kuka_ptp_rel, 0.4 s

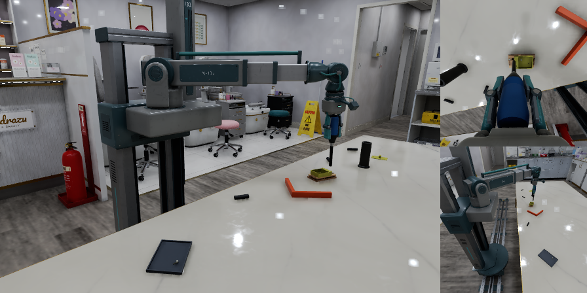R joints -40 91 85 88 2 -87 59, 542 420 179, 2 6 -100, -33 -94 -7, 36. Torso joints 671. Base. Camera 1033 -630 425, -70 66 -27, 69 73 0

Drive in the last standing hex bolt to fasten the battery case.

PTP_REL {A1 -0.74, A2 -0.02, A3 9.6, A4 9.5, A5 -0.65, A6 -1.69, A7 0.69}
GRIP(19.5)
